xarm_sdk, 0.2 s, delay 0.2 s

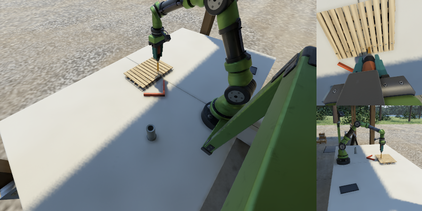R 481 -51 913, 0 -1 -100, -3 -100 1, 33. Camera 29 445 1297, 40 -44 -80, -74 -67 0
arm.set_servo_cartesian([481.2, -51.5, 913.4, 179.4, -0.1, -1.7])
arm.set_gripper_position(300)

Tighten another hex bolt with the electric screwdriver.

arm.set_servo_cartesian([482.3, -50.7, 906.7, 179.4, -0.1, -1.7])
arm.set_gripper_position(210)
